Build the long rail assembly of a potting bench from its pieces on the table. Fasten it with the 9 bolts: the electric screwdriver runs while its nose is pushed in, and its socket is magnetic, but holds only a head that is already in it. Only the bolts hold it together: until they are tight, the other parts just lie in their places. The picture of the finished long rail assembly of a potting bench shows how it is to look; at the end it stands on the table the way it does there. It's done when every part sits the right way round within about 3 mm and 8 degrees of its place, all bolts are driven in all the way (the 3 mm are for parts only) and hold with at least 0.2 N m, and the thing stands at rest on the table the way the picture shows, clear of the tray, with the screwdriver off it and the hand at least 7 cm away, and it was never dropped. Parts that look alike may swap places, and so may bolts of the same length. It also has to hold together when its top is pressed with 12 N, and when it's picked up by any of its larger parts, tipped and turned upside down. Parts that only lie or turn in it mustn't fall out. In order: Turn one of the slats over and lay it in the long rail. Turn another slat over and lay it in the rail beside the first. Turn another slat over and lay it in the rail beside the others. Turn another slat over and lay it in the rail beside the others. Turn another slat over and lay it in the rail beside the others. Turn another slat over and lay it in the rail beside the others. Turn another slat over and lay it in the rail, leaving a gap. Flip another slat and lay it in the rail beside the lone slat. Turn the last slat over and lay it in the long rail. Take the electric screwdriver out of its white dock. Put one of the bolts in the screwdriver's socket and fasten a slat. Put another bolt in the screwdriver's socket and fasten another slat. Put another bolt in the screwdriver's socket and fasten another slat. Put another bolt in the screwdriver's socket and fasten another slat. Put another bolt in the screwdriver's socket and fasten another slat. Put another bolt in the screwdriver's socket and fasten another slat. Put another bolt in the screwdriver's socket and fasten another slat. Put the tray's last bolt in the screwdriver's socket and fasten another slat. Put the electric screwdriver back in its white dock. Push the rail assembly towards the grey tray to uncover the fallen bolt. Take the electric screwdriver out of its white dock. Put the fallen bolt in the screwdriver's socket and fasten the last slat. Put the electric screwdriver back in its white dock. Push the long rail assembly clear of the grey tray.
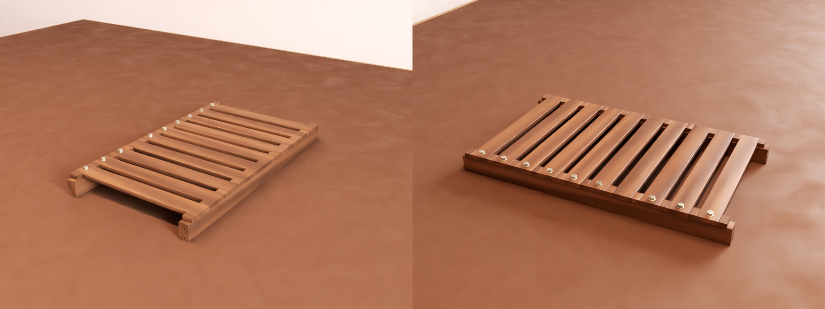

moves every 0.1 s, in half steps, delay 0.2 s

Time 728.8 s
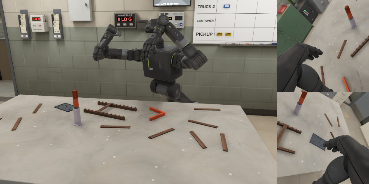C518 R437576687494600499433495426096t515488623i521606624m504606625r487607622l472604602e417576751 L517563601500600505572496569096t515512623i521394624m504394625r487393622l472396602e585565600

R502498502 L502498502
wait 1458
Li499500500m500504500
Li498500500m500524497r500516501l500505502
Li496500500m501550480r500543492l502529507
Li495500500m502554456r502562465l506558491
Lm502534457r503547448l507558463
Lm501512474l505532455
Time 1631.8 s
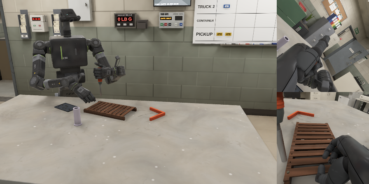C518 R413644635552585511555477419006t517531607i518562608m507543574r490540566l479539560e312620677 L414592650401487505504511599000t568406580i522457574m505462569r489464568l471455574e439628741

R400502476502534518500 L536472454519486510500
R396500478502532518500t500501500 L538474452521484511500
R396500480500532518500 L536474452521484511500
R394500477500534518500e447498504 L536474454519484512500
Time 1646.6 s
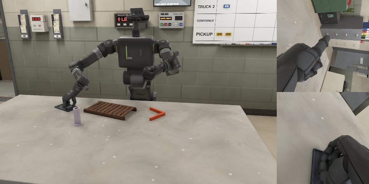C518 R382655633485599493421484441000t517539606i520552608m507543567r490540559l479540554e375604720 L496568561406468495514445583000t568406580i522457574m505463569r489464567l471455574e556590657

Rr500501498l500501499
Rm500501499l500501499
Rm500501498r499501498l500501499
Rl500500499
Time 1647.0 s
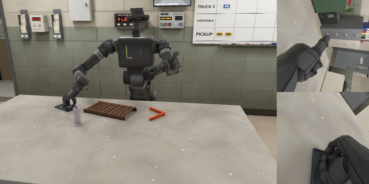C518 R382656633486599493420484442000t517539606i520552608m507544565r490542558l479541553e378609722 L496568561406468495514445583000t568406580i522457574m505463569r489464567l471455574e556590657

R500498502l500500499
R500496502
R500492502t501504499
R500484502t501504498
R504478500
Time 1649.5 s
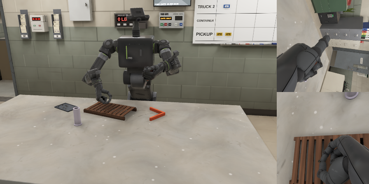C518 R457633621581558492454556431000t518539606i520552608m507545563r490542556l478542551e402622708 L496568561406468495514445583000t568406580i522457574m505463569r489464567l471455574e556590657

R590482484496496461500e552514486
R590482486496496461500e534502484
R590484486496496461500e518492480
R588482486496496461500e519490478
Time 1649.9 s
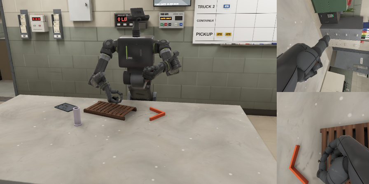C518 R476629618594532494473565429000t518539606i520552608m507545563r490542556l478542551e414625705 L496568561406468495514445582000t568406580i522457574m505463569r489464567l471455574e556590657

R586484486498496462500
R582482487498496464500
R569486492497496471500
R549488496498498480500
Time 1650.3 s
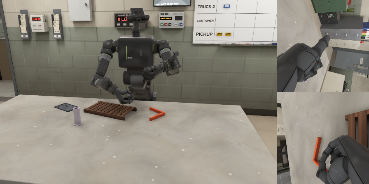C518 R494624614600505497494568427000t519539606i520552608m507545563r490542556l478542551e420625701 L496568561406468495514445582000t568406580i522457574m505463569r489464567l471455574e556590657

R522492499
hold
hold
hold
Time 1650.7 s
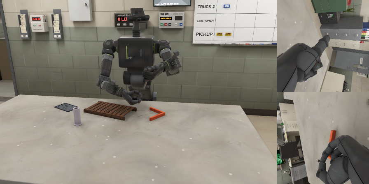C518 R505622613599489499506568427000t519539606i520552608m507545563r490542556l478542551e430626700 L496568561406467495514445583000t568406580i522457574m505463569r489464567l471455574e556590657

R500498502498500500500
Rt500504497
hold
hold
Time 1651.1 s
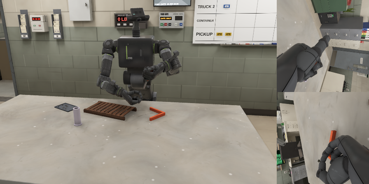C518 R505622613599489499506567426000t519539606i520552608m507545563r490542556l478542551e430626700 L496568561406468495514445583000t568406580i522457574m505463569r489464567l471455574e556590657

hold
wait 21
Ri500497499
hold
hold
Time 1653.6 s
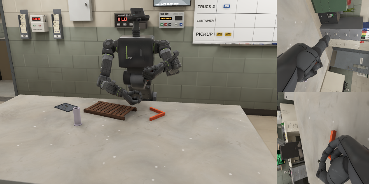C518 R505622613599489499506567426000t519539606i520552608m507545563r490542556l478542551e430626700 L496568561406468495514445583000t568406580i522457574m505463569r489464567l471455574e556590657

hold
hold
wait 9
R500496504500502500500 L495504511500500496500
R500498504500502502500 L489512521499500494500
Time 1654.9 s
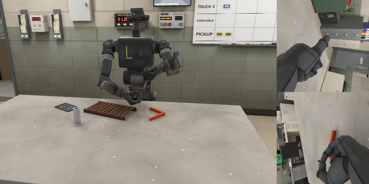C518 R505622613599489499506567426000t518539606i519551608m507545563r490542556l478542551e430626700 L496568561406468495514445583000t568406580i522457574m505463569r489464567l471455574e556590657

R500498504500504504500 L484524532499500490500
R500498504499506506500 L479534540497500488500
R500498504499508506500t500505497 L477540544498500486500
R500498502497508506500 L475540543498500486500
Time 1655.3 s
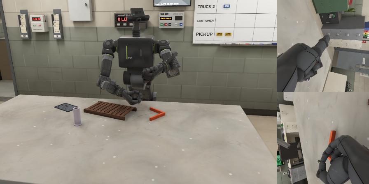C518 R505622613600491497504567426000t518539606i519551608m507545563r490542556l478542551e430626700 L495571564404471495512445583000t568406580i522457574m505463569r489464567l471455574e557595659

R500498502497506506500 L477532538498500486500
R500496504500504504500 L485524528499500490500
L492510517499500494500
hold
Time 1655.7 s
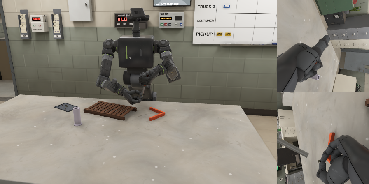C518 R506622613600495492497566425000t518539606i519551608m507545563r490542556l478542551e429627701 L490581572402481495506446584000t568406580i522457574m505463569r489464567l471455574e560604664

hold
hold
hold
hold
hold
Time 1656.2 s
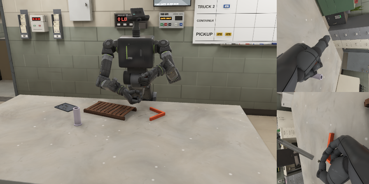C518 R506622613600496491496566425000t518539606i519551608m507545563r490542556l478542551e428627702 L489583574402483495505446584000t568406580i522457574m505463569r489464567l471455574e561606665

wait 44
Rt500505497
R500496502498502500500
R502496500498506500500
R502494498498508498500
R500492496498508498500e500500500
R500492496
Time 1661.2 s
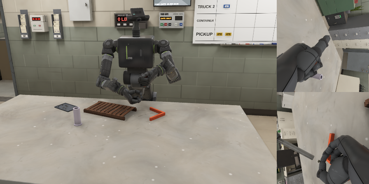C518 R506622613599496490495566425000t518539606i519551608m507545563r490542556l478542551e429627702 L489583574402483495505446584000t568406580i522457574m505463569r489464567l471455574e561606665

R498490498
R500492498
R500492498
R500492498
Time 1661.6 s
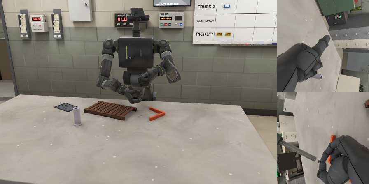C518 R507621611599495486493565425000t518539606i519551608m507545563r490542556l478542551e429627702 L489583574402483495505446584000t568406580i522457574m505463569r489464567l471455574e561606665

R498492498
hold
R498496500
R498496502500502498500
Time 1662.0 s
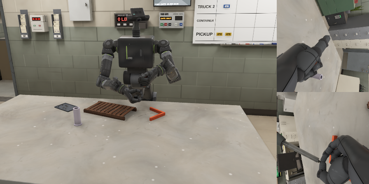C518 R507620611599495486493565425000t518539606i519551608m507545563r490542556l478542551e429626701 L489583574402483495505446584000t568406580i522457574m505463569r489464567l471455574e561606665

hold
R500498504500500500500
hold
R499502506
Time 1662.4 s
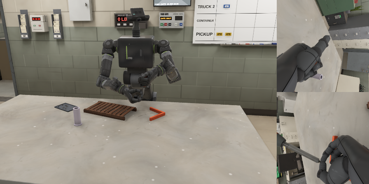C518 R507620610599494486493566425000t517539606i519552608m507545563r490542556l478542551e429627701 L489583574402483495505446584000t568406580i522457574m505463569r489464567l471455574e561606665

R497504508
R497506510
R499506510
R499504510
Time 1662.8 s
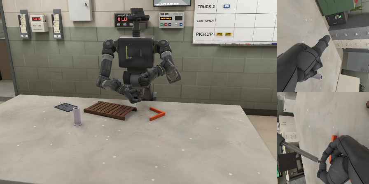C518 R507621611599495486493566425000t517539606i519552608m507545563r490542556l478542551e429627702 L489583574402483495505446584000t568406580i522457574m505463569r489464567l471455574e561606665

R499502508
R499500506
hold
hold
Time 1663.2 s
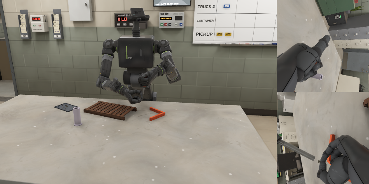C518 R506622612599495486493566425000t517539606i519552608m507545563r490542556l478542551e429628703 L489583574402483495505446584000t568406580i522457574m505463569r489464567l471455574e561606665

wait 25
Rt502505497
hold
hold
hold
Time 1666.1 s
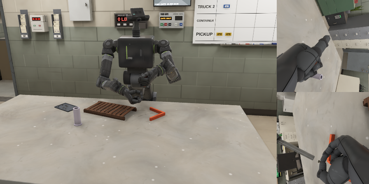C518 R507622612599495486493566425000t518539606i519552608m507545563r490542556l478542551e429628703 L489583574402483495505446584000t568406580i522457574m505463569r489464567l471455574e561606665

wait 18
Rt500505497
hold
hold
hold
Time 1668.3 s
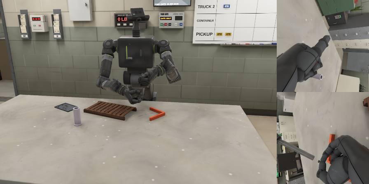C518 R507622612599495486493566425000t518539606i519552608m507545563r490542556l478542551e429628703 L489583574402483495505446584000t568406580i522457574m505463569r489464567l471455574e561606665

hold
hold
hold
hold
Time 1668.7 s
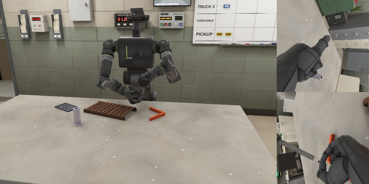C518 R507622612599495486493566425000t518539606i519552608m507545563r490542556l478542551e429628703 L489583574402483495505446584000t568406580i522457574m505463569r489464567l471455574e561606665

hold
hold
hold
hold
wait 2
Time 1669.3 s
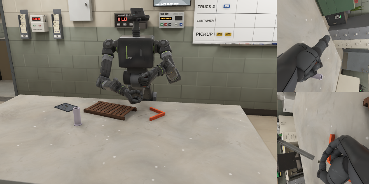C518 R507622612599495486493566425000t518539606i519552608m507545563r490542556l478542551e429628703 L489583574402483495505446584000t568406580i522457574m505463569r489464567l471455574e561606665

hold
hold
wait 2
Rt501504498
hold
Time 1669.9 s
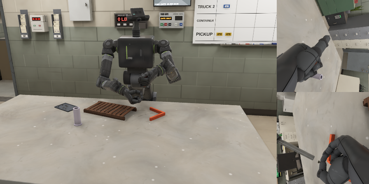C518 R507622612599495486493566425000t518540605i519552608m507545563r490542556l478542551e429628703 L489583574402483495505446584000t568406580i522457574m505463569r489464567l471455574e561606665

hold
hold
Ri500496497
hold
hold
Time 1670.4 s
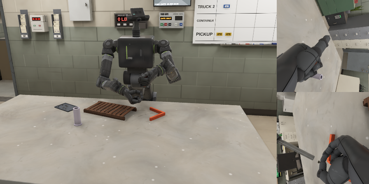C518 R507622612599495486493566425000t518540605i519552608m507545563r490542556l478542551e429628703 L489583574402483495505446584000t568406580i522457574m505463569r489464567l471455574e561606665

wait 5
Ri501496497
hold
hold
hold
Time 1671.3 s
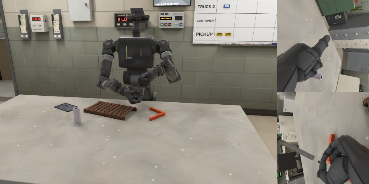C518 R507622612599495486493566425000t518540605i519552608m507545563r490542556l478542551e429628703 L489583574402483495505446584000t568406580i522457574m505463569r489464567l471455574e561606665

Rt501503499
hold
hold
hold
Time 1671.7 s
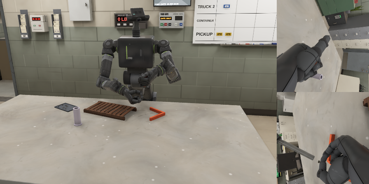C518 R507622612599495486493566425000t518540605i519552608m507545563r490542556l478542551e429628703 L489583574402483495505446584000t568406580i522457574m505463569r489464567l471455574e561606665

Rt501504498
hold
Rt500504498
hold
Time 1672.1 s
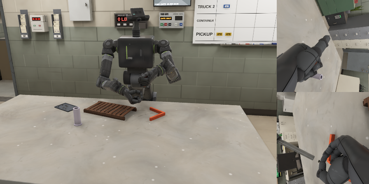C518 R507622612599495486493566425000t518539606i519551608m507545563r490542556l478542551e429628703 L489583574402483495505446584000t568406580i522457574m505463569r489464567l471455574e561606665

hold
hold
hold
hold
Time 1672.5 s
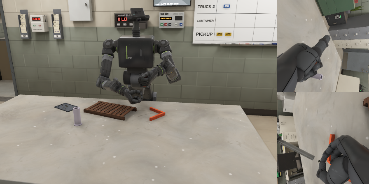C518 R507622612599495486493566425000t518539606i519551608m507545563r490542556l478542551e429628703 L489583574402483495505446584000t568406580i522457574m505463569r489464567l471455574e561606665

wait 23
Ri501496498
hold
hold
Rt500505497
hold
hold
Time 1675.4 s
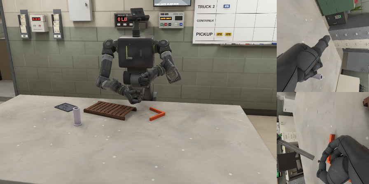C518 R507622612599495486493566425000t518539606i520551608m507545563r490542556l478542551e429628703 L489583574402483495505446584000t568406580i522457574m505463569r489464567l471455574e561606665

hold
hold
hold
hold
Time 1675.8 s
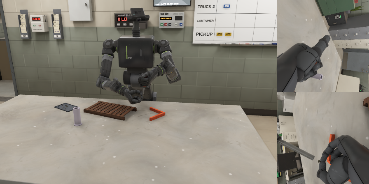C518 R507622612599495486493566425000t518539606i520551608m507545563r490542556l478542551e429628703 L489583574402483495505446584000t568406580i522457574m505463569r489464567l471455574e561606665

hold
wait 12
R498498502500500498500
R498496502501498494500
R498494502501498492500
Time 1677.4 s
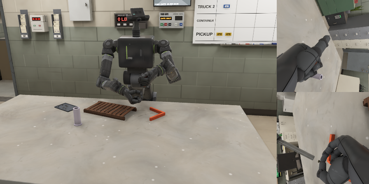C518 R507622612599495486493566425000t518539606i520551608m507545563r490542556l478542551e429628703 L489583574402483495505446584000t568406580i522457574m505463569r489464567l471455574e561606665

R496494500501498490500
R496496500501496490500
R496496500503496488500
R498494502503496488500
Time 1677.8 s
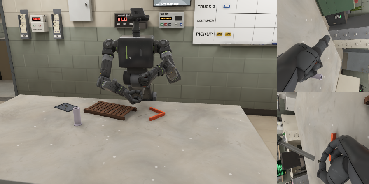C518 R506621612599489487498567426000t518539606i520551608m507545563r490542556l478542551e429628703 L489583574402483495505446584000t568406580i522457574m505463569r489464567l471455574e561606665

R498496502501496490500
R498494500501498492500
R500492498
R500490496
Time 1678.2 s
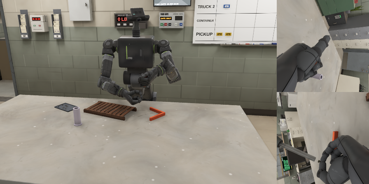C518 R505621612598482490505568427000t518539606i520551608m507545563r490542556l478542551e431628703 L489583574402483495505446584000t568406580i522457574m505463569r489464567l471455574e561606665

R498492498
R498494498
R498494498
R500492500
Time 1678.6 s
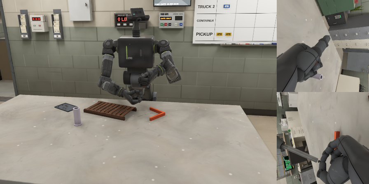C518 R506620611598481490506568427000t518539606i520551608m507545563r490542556l478542551e432628702 L489583574402483495505446584000t568406580i522457574m505463569r489464567l471455574e561606665

R498494500
hold
hold
hold
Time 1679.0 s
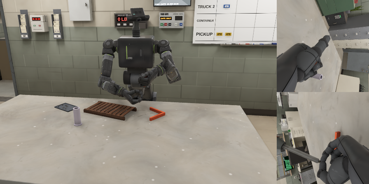C518 R506619610598481490506568427000t517539606i520551608m507545563r490542556l478542551e432627701 L489583574402483495505446584000t568406580i522457574m505463569r489464567l471455574e561606665

R500498504
R499500506
R499504510
R499506510
R499506510
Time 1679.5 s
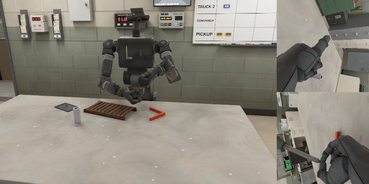C518 R506619610598481490506568427000t517539606i520551608m507545563r490542556l478542551e432627702 L489583574402483495505446584000t568406580i522457574m505463569r489464567l471455574e561606665

R499506510
R499504508
R497502506
R498500504
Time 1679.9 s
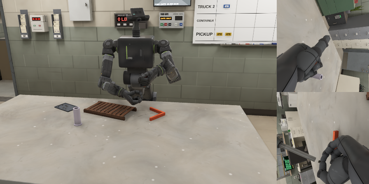C518 R506621612598481490506568427000t517539606i520551608m507545563r490542556l478542551e431629703 L489583574402483495505446584000t568406580i522457574m505463569r489464567l471455574e561606665

hold
Rt502505497
hold
hold
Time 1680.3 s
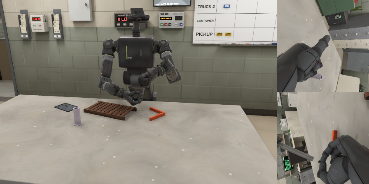C518 R505622612598481490506568427000t517539606i520551608m507545563r490542556l478542551e431629704 L489583574402483495505446584000t568406580i522457574m505463569r489464567l471455574e561606665

hold
hold
hold
hold
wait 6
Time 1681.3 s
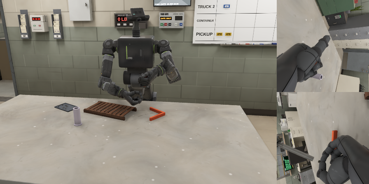C518 R505622612598481490506568427000t518539606i520551608m507545563r490542556l478542551e431629704 L489583574402483495505446584000t568406580i522457574m505463569r489464567l471455574e561606665

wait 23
Ri500497498
hold
hold
hold
hold
hold
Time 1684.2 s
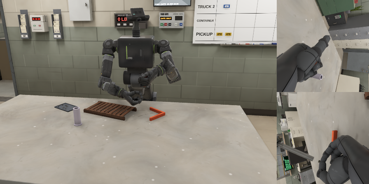C518 R505622612598481490506568427000t518539606i519552608m507545563r490542556l478542551e431629704 L489583574402483495505446584000t568406580i522457574m505463569r489464567l471455574e561606665

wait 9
Rt500505497
hold
hold
hold
hold
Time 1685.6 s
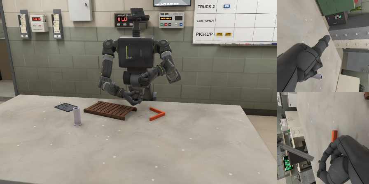C518 R505622612598481490506568427000t518539606i519552608m507545563r490542556l478542551e431629704 L489583574402483495505446584000t568406580i522457574m505463569r489464567l471455574e561606665

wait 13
R500494502500498502500
R500492500498494502500
R500490498498494504500
R500492496500494504500
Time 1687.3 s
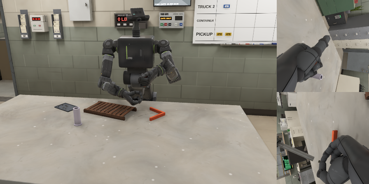C518 R506621612598482491506568427000t518539606i519552608m507545563r490542556l478542551e431629703 L489583574402483495505446584000t568406580i522457574m505463569r489464567l471455574e561606665

R498490496500496502500
R498490498
R498492498
R498492498
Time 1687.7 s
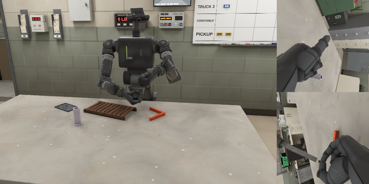C518 R506620611598483495508568427000t518539606i519552608m507545563r490542556l478542551e431626701 L489583574402483495505446584000t568406580i522457574m505463569r489464567l471455574e561606665

R498492498
hold
R498494500
hold
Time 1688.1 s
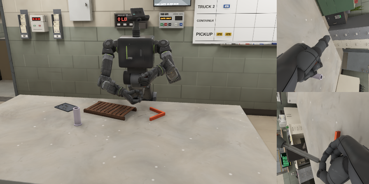C518 R506619610598483495508568427000t518539606i519552608m507545563r490542556l478542551e431626700 L489583574402483495505446584000t568406580i522457574m505463569r489464567l471455574e561606665

hold
hold
hold
R500500504
